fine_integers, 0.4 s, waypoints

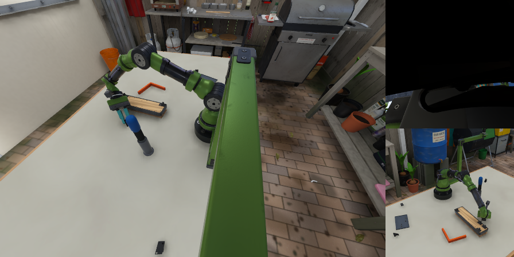R 447 57 24, -48 56 -67, -76 -65 0, 19. Camera -3 427 540, 14 -60 -78, -97 -23 0
44723,5715,2352,-23603,10839,10429,1941

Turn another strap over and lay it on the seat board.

45056,6284,4787,-24360,11568,9660,43
